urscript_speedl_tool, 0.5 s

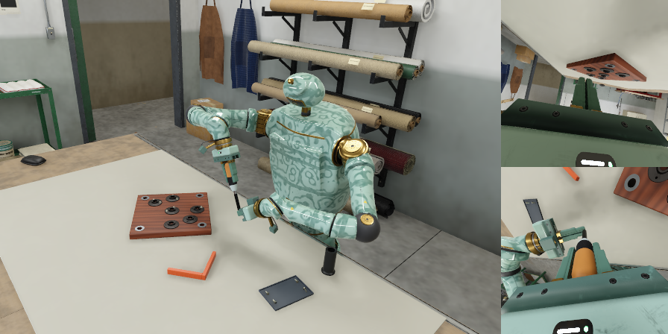R -45 633 1268, 26 91 -31, -60 41 68, 31. L -5 749 1220, -55 54 64, -75 0 -66, 2. Base. Camera 863, 2 42 91, 100 -4 0

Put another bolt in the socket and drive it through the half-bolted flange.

speedl(in_tool([0.000, 0.000, 0.000, 0.00, 0.00, 0.00]), a=5) # right
rq_move(254) # right
speedl(in_tool([0.000, 0.000, 0.000, 0.00, 0.00, 0.00]), a=5) # left
rq_move(221) # left
set_base([0.000, 0.000, 0.000])
